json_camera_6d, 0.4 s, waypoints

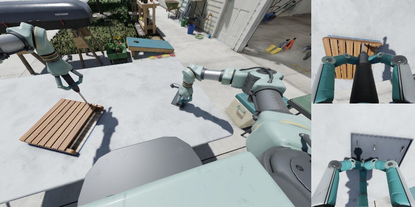R 191 -16 742, 0 64 77, 79 -47 39, 0, tips 0 -8 132, 7 4 132, -7 4 132. L -456 -101 577, 0 63 78, 91 -33 27, 27, tips 0 22 132, 16 -11 133, -21 -10 132. Base. Head -15 50. Camera 1354, 0 -63 -77
{"right": {"position": [0.191, -0.016, 0.742], "rotation": [-0.608, -0.613, 0.505, 0.794, -0.470, 0.385], "gripper": 0.000, "thumb": [0.000, -0.008, 0.132], "index": [0.007, 0.004, 0.132], "middle": [-0.007, 0.004, 0.132]}, "left": {"position": [-0.456, -0.101, 0.577], "rotation": [-0.421, -0.705, 0.571, 0.907, -0.327, 0.265], "gripper": 0.027, "thumb": [0.000, 0.022, 0.132], "index": [0.016, -0.011, 0.133], "middle": [-0.021, -0.010, 0.132]}, "base": [0.000, 0.000, 0.000], "head": [-0.262, 0.881]}

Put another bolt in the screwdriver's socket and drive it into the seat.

{"right": {"position": [0.191, -0.016, 0.742], "rotation": [-0.608, -0.612, 0.505, 0.794, -0.471, 0.385], "gripper": 0.000, "thumb": [0.000, -0.005, 0.130], "index": [0.004, 0.001, 0.129], "middle": [-0.003, 0.002, 0.129]}, "left": {"position": [-0.456, -0.099, 0.582], "rotation": [-0.421, -0.697, 0.580, 0.907, -0.330, 0.262], "gripper": 0.013, "thumb": [0.000, 0.006, 0.121], "index": [0.000, 0.001, 0.119], "middle": [-0.003, 0.002, 0.120]}, "base": [0.000, 0.000, 0.000], "head": [-0.260, 0.881]}
